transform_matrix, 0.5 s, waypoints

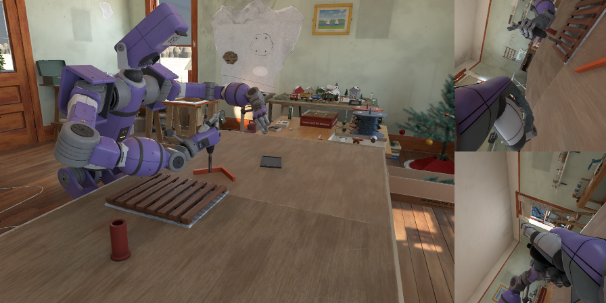R 445 20 1010, -31 88 36, 95 28 13, 0, tips 67 95 79, 21 34 77, 5 29 63, -11 27 58. L 566 285 918, 56 -17 -81, -12 95 -28, 0, tips 18 -41 106, 19 -53 108, 6 -45 63, -10 -43 55. Base. Camera 970 -969 1237, -40 87 -29, 90 43 2
right matrix: -0.019 0.952 -0.306 0.445 -0.379 0.276 0.883 0.020 0.925 0.133 0.355 1.010; gripper: 0.000; thumb: 0.067 0.095 0.079; index: 0.021 0.034 0.077; middle: 0.005 0.029 0.063; ring: -0.011 0.027 0.058
left matrix: -0.823 -0.124 0.555 0.566 -0.256 0.952 -0.167 0.285 -0.508 -0.279 -0.815 0.918; gripper: 0.000; thumb: 0.018 -0.041 0.106; index: 0.019 -0.053 0.108; middle: 0.006 -0.045 0.063; ring: -0.010 -0.043 0.055
base: 0.000 0.000 0.000

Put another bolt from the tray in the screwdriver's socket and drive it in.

right matrix: -0.021 0.952 -0.307 0.444 -0.376 0.277 0.884 0.020 0.927 0.134 0.352 1.010; thumb: 0.064 0.096 0.079; index: 0.021 0.034 0.073; middle: 0.005 0.030 0.060; ring: -0.011 0.029 0.057
left matrix: -0.736 0.226 0.638 0.571 0.036 0.954 -0.298 0.262 -0.676 -0.196 -0.710 0.930; thumb: 0.020 -0.056 0.096; index: 0.022 -0.038 0.098; ring: -0.010 -0.043 0.056
